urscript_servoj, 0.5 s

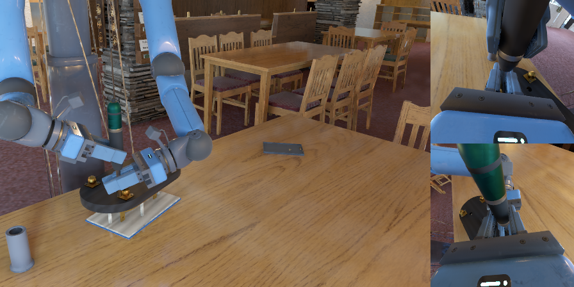R joints 12 13 91 64 -100 102, 528 -108 216, 11 88 -47, 99 -14 -4, 30. L joints -16 30 44 73 -82 78, 521 -127 139, -20 -93 -30, -98 20 3, 14. Torso joints 724. Base. Camera 1291 -403 573, -74 55 -38, 58 81 3
servoj([0.2059, 0.2215, 1.5833, 1.1162, -1.7508, 1.7816]) # right
rq_move(173) # right
servoj([-0.2736, 0.5151, 0.7739, 1.2790, -1.4349, 1.3540]) # left
rq_move(218) # left
set_torso([0.724])
set_base([0.000, 0.000, 0.0000])

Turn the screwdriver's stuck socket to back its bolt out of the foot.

servoj([0.1990, 0.2002, 1.6216, 1.0987, -1.7389, 1.7657]) # right
rq_move(255) # right
servoj([-0.2740, 0.4872, 0.8118, 1.2973, -1.4063, 1.3532]) # left
rq_move(255) # left
